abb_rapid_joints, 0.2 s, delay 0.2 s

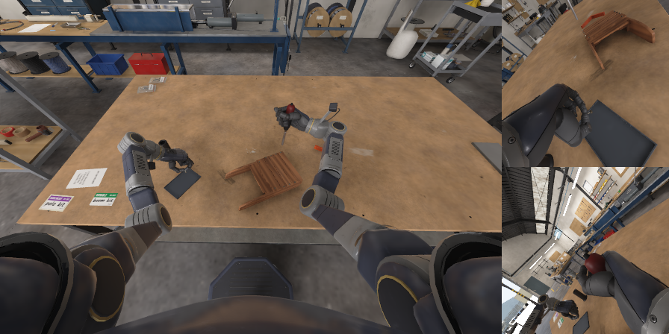R joints -1 47 30 46 71 -87 -4, 629 -84 284, -23 97 1, 97 23 6, 0, tips 35 65 102, 20 39 67, 6 38 67, -9 33 63, -22 32 60. L joints 24 40 4 53 35 -95 -81, 535 301 56, -10 -6 -99, -51 86 0, 0, tips 18 -41 105, 19 -53 107, 7 -45 63, -10 -43 56, -22 -42 51. Torso joints 608. Base. Head 0 55. Camera 107 0 699, 57 0 -82, 0 -100 0
T_ROB_R: MoveAbsJ [-0.5,46.6,30.2,46.2,71.0,-87.1,-3.6], vmax, fine, tool0;
T_ROB_R: g_MoveTo 0.0;
T_ROB_R: Set_thumb [34.6,65.4,101.9];
T_ROB_R: Set_index [20.2,39.3,66.6];
T_ROB_R: Set_middle [6.0,37.8,66.7];
T_ROB_R: Set_ring [-9.3,32.9,62.6];
T_ROB_R: Set_little [-21.9,31.6,59.9];
T_ROB_L: MoveAbsJ [24.3,40.0,3.6,53.3,35.5,-95.5,-81.1], vmax, fine, tool0;
T_ROB_L: g_MoveTo 0.0;
T_ROB_L: Set_thumb [17.7,-40.5,105.4];
T_ROB_L: Set_index [19.4,-53.4,107.2];
T_ROB_L: Set_middle [6.9,-44.6,62.9];
T_ROB_L: Set_ring [-10.1,-43.4,55.8];
T_ROB_L: Set_little [-21.8,-41.7,50.5];
Set_torso [608.2];
Set_base [0.0,0.0,0.0];
Set_head [-0.1,54.9];

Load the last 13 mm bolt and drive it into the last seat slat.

T_ROB_R: MoveAbsJ [-0.5,46.6,30.1,46.4,70.8,-87.0,-3.6], vmax, fine, tool0;
T_ROB_R: Set_thumb [33.9,68.2,99.8];
T_ROB_R: Set_index [21.1,46.3,56.6];
T_ROB_R: Set_middle [5.1,44.8,57.7];
T_ROB_R: Set_ring [-10.3,41.9,55.6];
T_ROB_R: Set_little [-22.1,41.4,48.1];
T_ROB_L: MoveAbsJ [23.1,39.1,7.1,60.2,35.5,-98.0,-64.4], vmax, fine, tool0;
T_ROB_L: g_MoveTo 0.6;
T_ROB_L: Set_thumb [17.8,-44.1,103.6];
T_ROB_L: Set_index [20.0,-49.5,105.0];
T_ROB_L: Set_middle [6.8,-44.4,63.5];
T_ROB_L: Set_ring [-10.2,-43.7,55.6];
T_ROB_L: Set_little [-21.3,-41.3,51.0];
